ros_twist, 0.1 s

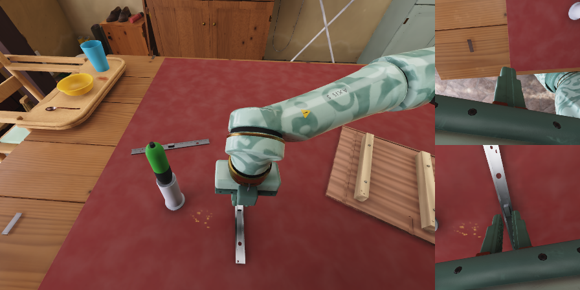R 384 -85 805, 0 0 -100, -18 -98 0, 15. L 400 301 1014, 0 0 -100, -50 -87 0, 0. Base. Head -8 50. Camera 219 -10 1204, 64 -9 -77, -13 -99 0

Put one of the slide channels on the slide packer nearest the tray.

right_twist: {linear: {x: 0.002, y: 0.000, z: -0.016}, angular: {x: 0.00, y: 0.00, z: 0.00}}
right_gripper: {position: 0.015}
left_twist: {linear: {x: 0.000, y: 0.000, z: 0.000}, angular: {x: 0.00, y: 0.00, z: 0.00}}
left_gripper: {position: 0.000}
cmd_vel: {linear: {x: 0.000, y: 0.000}, angular: {z: 0.00}}
head: {pan: 0.00, tilt: 0.00}
